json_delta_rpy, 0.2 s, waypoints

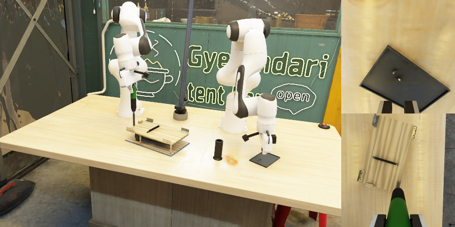R 456 -145 304, 0 25 -97, 100 0 0, 30. L 422 546 59, -1 7 -100, -99 -16 0, 15. Camera 1814 463 717, -90 -27 -34, -29 96 3

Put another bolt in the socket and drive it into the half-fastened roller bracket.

{"right": {"grip": 0.00}}
